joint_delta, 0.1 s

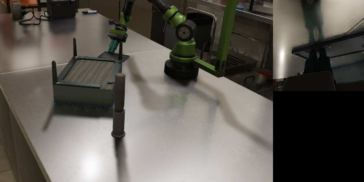R joints 53 50 -37 99 40 93 1, 201 -370 22, 57 30 -76, -47 89 0, 6. Camera 977 1098 604, -49 -75 -44, -85 52 5

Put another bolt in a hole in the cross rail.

R488477488513490499514494
